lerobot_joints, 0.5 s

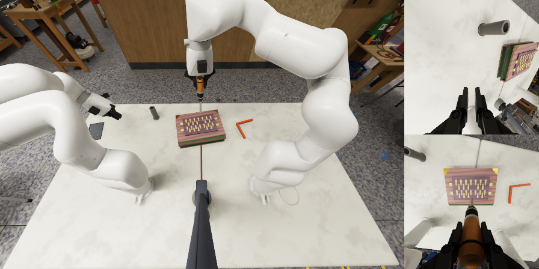R joints -10 9 60 80 -8 95 39, 420 2 411, -1 0 -100, 17 -98 0, 31. L joints 6 3 -45 121 27 80 -41, 420 488 196, 0 -53 -85, 14 -84 52, 12. Camera -91 -1 794, 53 -1 -85, -1 -100 0
{"right_j1.pos": -10.4, "right_j2.pos": 9.5, "right_j3.pos": 60.0, "right_j4.pos": 80.3, "right_j5.pos": -8.0, "right_j6.pos": 95.1, "right_j7.pos": 38.5, "right_grip.pos": 35, "left_j1.pos": 6.1, "left_j2.pos": 2.9, "left_j3.pos": -44.7, "left_j4.pos": 121.1, "left_j5.pos": 26.6, "left_j6.pos": 79.6, "left_j7.pos": -41.2, "left_grip.pos": 13}

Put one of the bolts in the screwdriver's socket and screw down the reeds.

{"right_j1.pos": -10.4, "right_j2.pos": 9.5, "right_j3.pos": 60.0, "right_j4.pos": 80.0, "right_j5.pos": -8.1, "right_j6.pos": 95.3, "right_j7.pos": 38.5, "right_grip.pos": 0, "left_j1.pos": 3.4, "left_j2.pos": 12.6, "left_j3.pos": -47.7, "left_j4.pos": 117.3, "left_j5.pos": 21.4, "left_j6.pos": 66.4, "left_j7.pos": -19.4, "left_grip.pos": 13}
